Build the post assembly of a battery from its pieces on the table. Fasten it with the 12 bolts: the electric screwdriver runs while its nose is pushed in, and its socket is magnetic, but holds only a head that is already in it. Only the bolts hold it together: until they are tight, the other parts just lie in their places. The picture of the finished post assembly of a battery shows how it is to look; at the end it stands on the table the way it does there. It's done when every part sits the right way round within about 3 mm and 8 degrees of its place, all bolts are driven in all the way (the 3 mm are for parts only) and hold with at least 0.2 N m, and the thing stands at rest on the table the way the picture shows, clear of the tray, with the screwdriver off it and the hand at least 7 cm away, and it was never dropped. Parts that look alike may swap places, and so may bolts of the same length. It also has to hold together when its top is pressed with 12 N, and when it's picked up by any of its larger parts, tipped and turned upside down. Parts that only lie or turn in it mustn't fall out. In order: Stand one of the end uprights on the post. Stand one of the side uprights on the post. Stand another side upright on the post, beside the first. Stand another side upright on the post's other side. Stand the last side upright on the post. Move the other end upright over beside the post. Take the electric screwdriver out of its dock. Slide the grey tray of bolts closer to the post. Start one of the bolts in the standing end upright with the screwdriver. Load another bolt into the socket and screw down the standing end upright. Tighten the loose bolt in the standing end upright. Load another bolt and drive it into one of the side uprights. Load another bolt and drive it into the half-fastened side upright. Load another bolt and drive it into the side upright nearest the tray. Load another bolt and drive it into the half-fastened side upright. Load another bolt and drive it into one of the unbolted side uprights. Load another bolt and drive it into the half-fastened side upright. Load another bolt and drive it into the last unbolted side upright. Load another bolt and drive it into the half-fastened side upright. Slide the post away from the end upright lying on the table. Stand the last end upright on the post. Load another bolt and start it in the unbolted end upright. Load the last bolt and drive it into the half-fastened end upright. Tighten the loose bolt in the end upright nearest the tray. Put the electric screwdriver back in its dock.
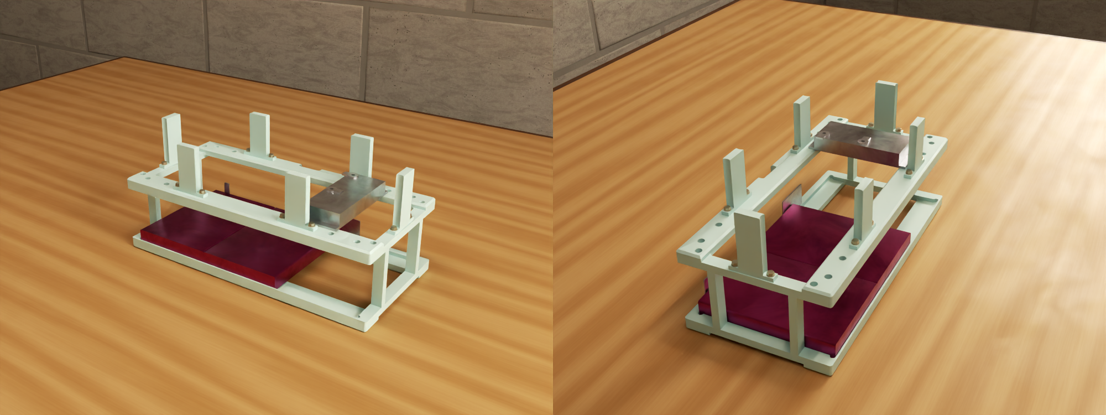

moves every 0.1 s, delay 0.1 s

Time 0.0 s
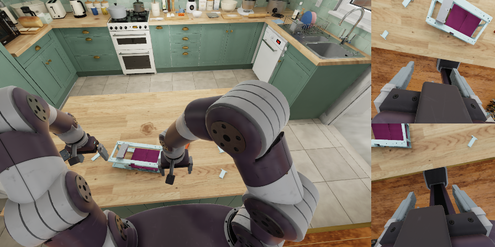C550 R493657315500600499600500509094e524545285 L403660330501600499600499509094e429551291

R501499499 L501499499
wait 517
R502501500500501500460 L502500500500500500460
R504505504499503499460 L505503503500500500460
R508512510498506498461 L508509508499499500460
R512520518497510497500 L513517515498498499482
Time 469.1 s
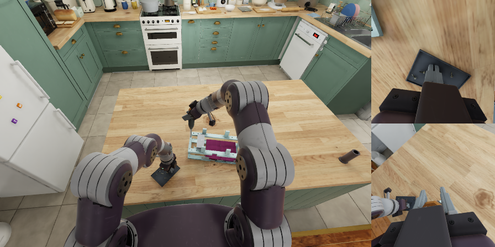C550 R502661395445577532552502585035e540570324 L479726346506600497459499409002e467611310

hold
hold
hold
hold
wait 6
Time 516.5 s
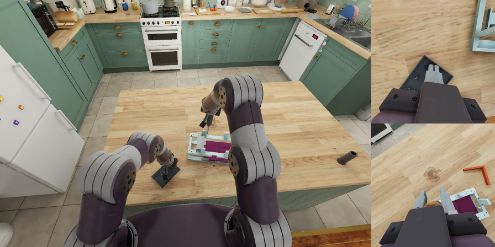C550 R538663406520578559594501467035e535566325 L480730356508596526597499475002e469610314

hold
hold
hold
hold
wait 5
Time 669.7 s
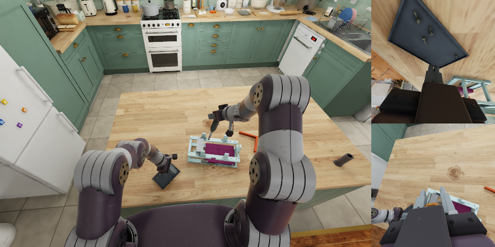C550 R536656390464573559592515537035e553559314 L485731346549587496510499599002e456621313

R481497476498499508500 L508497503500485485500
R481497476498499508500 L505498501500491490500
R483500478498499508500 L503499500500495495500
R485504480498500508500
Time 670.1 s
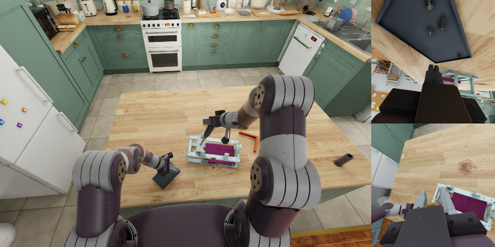C550 R528656380456570557589526537035e551557311 L489730348564576505492500600002e452626310

R488509483497502507500
R491514485496503507500
R493518486496504507500
R494520486496504508500
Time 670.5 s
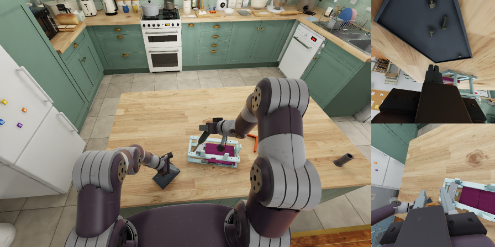C550 R524661374450567555587538533035e551559312 L489730348565576506490500600002e451626310

R494521486496505508500
R494522485496506507500
R493526483495508506500
R492531481495510507500
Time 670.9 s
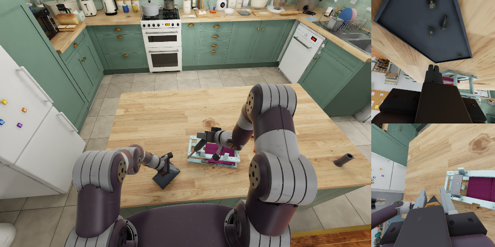C550 R521673368448564556584550521035e550569318 L489730348565576506491500600002e451626310

R490534481496509506500
R489534483497508503500
R490527488498506501500
R492517492
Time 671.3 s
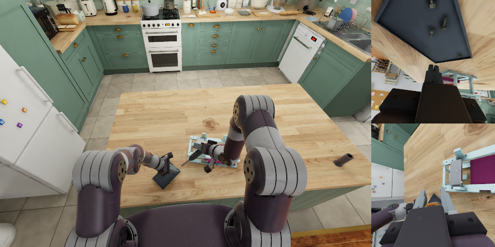C550 R517686362451564560583555509035e547579323 L489730348565576506491500600002e451626310

R495507496
R497502497
hold
hold
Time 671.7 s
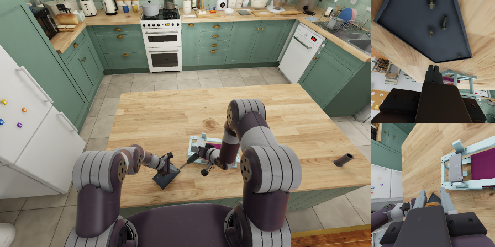C550 R515690361452564560583555508035e544584324 L489730348565576506491500600002e451626310

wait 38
R500499499
R499500498
R497502498
R496503497
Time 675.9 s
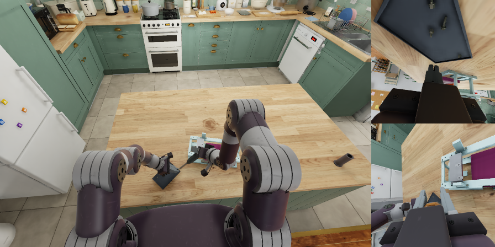C550 R515691361452564560583555508035e543585325 L489730348565576506491500600002e451626310

R497502497499500501500 L500498499
R498501498
R499501499
R499500498
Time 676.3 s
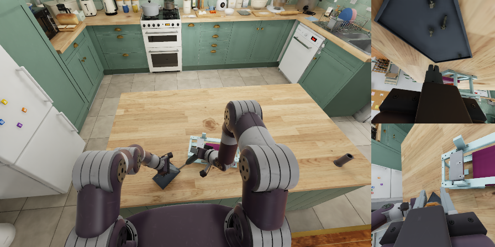C550 R514692360451564559583556507035e542586325 L489730348565576506491500600002e451626310

R499499498
hold
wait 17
R498501498
R498502498
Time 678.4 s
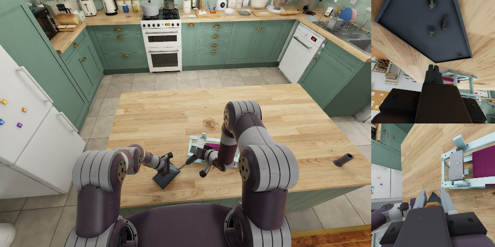C550 R513692360452564560583556507035e542586325 L489730348565576506491500600002e451626310

R497502499
R497503499
R497503498
L501497500
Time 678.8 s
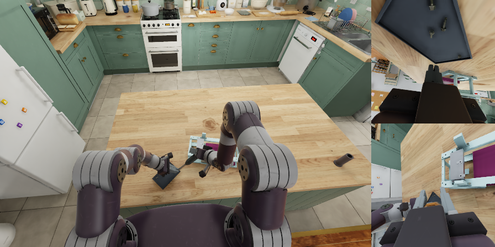C550 R513693360452564559583556507035e541587325 L489731347564576506491500600002e451626310

R498501498
hold
R499499499
R501498499
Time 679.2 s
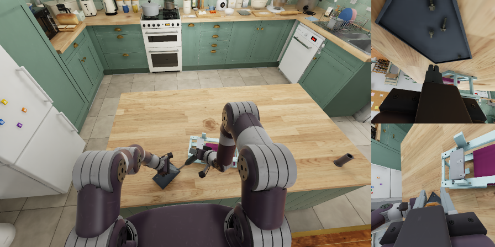C550 R513694360452564559583556507035e541588325 L489731347564576506491500600001e451626310

R501497499
R501497499
R500498499500500500500
hold
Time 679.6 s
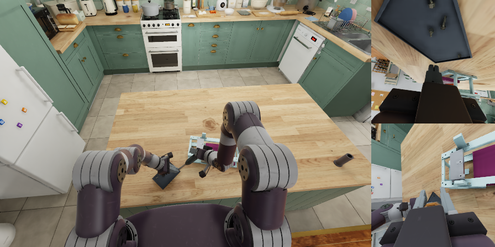C550 R513693360452564560583556507035e542587325 L489730348565576506491500600001e451626310

hold
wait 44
L500500499500500499514
L500500499500500499506
hold
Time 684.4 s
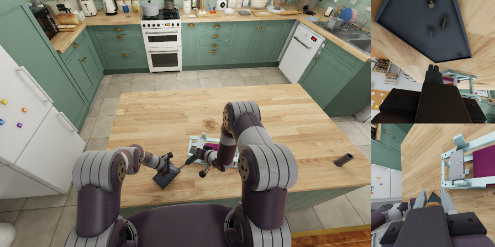C550 R513693360452564560583556507035e541587325 L489730348565576506491500600006e451627310

hold
hold
R503494499
R506489499
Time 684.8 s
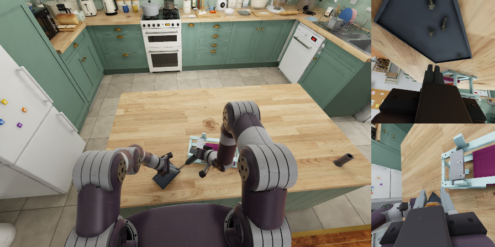C550 R513693360452564560583556507035e541587325 L489730348565575506491500600005e451627310

R513480501501498500500
R520471503502496499500
R525465506502494497500 L500498498502503502500
R527463509503492495500 L499498498505507503500
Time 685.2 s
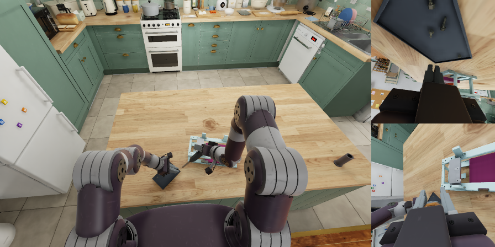C550 R520684361450564558583554512035e548580323 L489730348565576506491500600005e451627310

R527465510504493494500 L497498497509514505500e502498496
R524468510505495493500e512475481 L495497497513522508500
R522471509504497493500 L493496496516529509500
R520473507504499493500 L492497495518532510500
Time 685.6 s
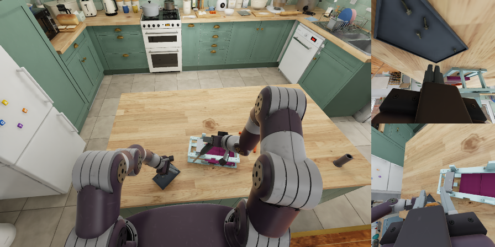C550 R532669366451566557587544523035e557565313 L487730346558582501524482595005e453625308

R520474507504499493500 L492496496518534510500
R520475508503500493500 L491497496517535509500
R519475508503501493500 L491498496516536509500
R518475508504501493500 L491500496515536509500
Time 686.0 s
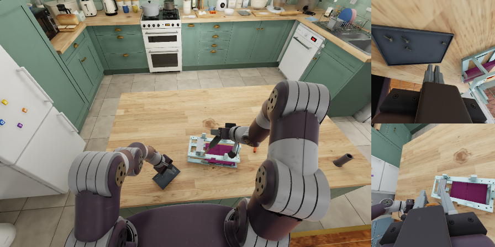C550 R540659370458568560591533525035e558557306 L483729345545589497570467563005e455621307

R520478509503502493500 L491500496514536508500
R523482512502503493500 L490500496513537507500e505494501
R528488517502504493500 L490500497513538507500
R532495522501505493500 L490500496512538507500
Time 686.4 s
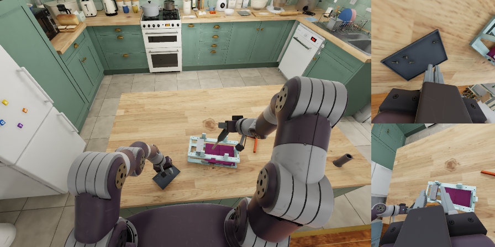C550 R549653375467569564594524524035e558554303 L479731344534594495593467515005e456621307

R535498524500506492500 L491501496512538507500e505494501
R537498525500507492500e507508508 L492501497511539507500
R538498527500508492500 L492503497510539506500
R538500527500508493500 L493505496509539506500e505499502
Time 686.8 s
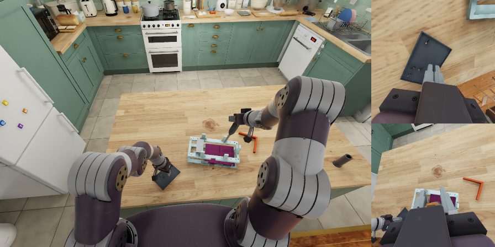C550 R564653385480573566598513516035e562555306 L475732343521598495587479456005e458618306

R526508530499506493500 L494505498508540506500
R511523532497504494500 L493506498508540505500
R496531527497502496500 L493506498507538505500
R486531517498501497500 L494505498506535504500
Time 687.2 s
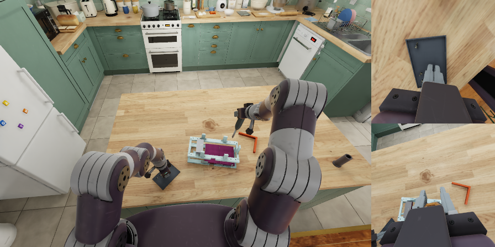C550 R573661399492576565600504508035e564563316 L472735342511599498547492412005e460620306

R485524506 L496503498504527503500e503500503
R490516499 L497501498503518502500
R495508497 L498500498502509501500
L499499499
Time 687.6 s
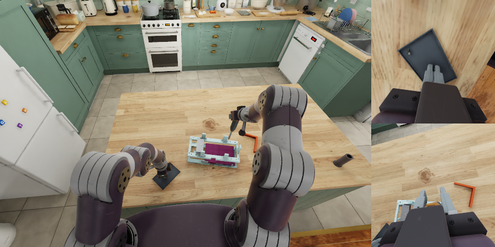C550 R569670403494576564600502508035e562572322 L471736342507600500513499401005e461619306

R498500498
hold
hold
hold
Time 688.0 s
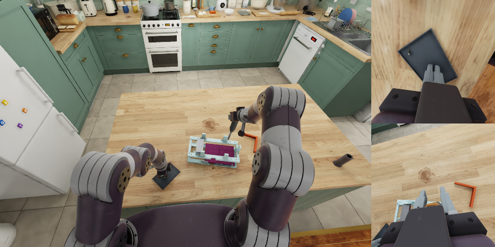C550 R569670403493577564600502508035e562573322 L471736342507600500512499401005e461619306

hold
hold
hold
hold
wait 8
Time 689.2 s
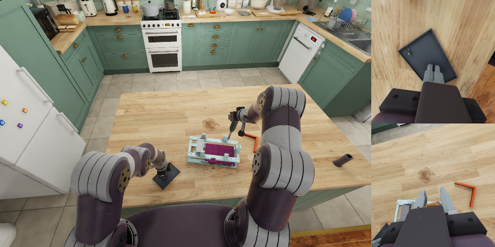C550 R569670403493577564600502508035e562573322 L471736342507600500512499401005e461619306

hold
hold
hold
hold
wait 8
